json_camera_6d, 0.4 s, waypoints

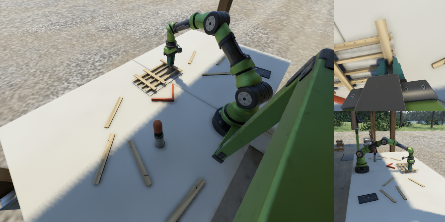R 28 -348 870, 0 59 81, 70 -58 42, 22. Camera 1297, 0 -59 -80
{"arm": {"position": [0.028, -0.348, 0.870], "rotation": [-0.718, -0.561, 0.412, 0.696, -0.583, 0.419], "gripper": 0.022}}

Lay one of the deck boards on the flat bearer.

{"arm": {"position": [0.028, -0.346, 0.872], "rotation": [-0.718, -0.561, 0.412, 0.696, -0.583, 0.419], "gripper": 0.012}}
